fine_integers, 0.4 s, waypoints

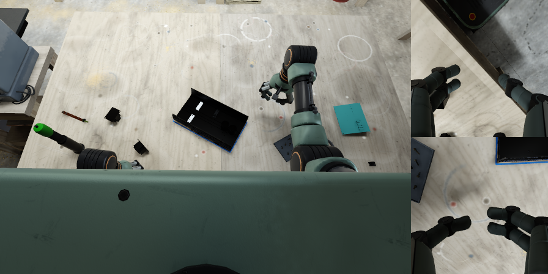R 542 -264 135, 2 2 -100, 49 87 3, 20, tips 0 -19 129, 12 18 130, -12 18 130. L 225 277 98, -1 0 -100, -71 70 1, 55, tips 0 37 146, 12 -36 146, -12 -36 146. Base. Camera 108 0 830, 36 0 -93, 1 -100 0
54153,-26433,13517,7881,30255,451,2007,0,-1946,12893,1152,1759,13049,-1151,1783,13046,22512,27707,9783,12141,-28915,-119,5524,0,3659,14552,1152,-3575,14647,-1152,-3575,14647,0,0,0

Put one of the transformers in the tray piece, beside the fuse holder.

54185,-26399,13501,7879,30262,455,2036,0,-1983,12901,1151,1770,13042,-1151,1819,13039,36826,28123,8811,12001,-28952,-117,5579,0,3710,14584,1152,-3626,14672,-1151,-3626,14672,2,1,0
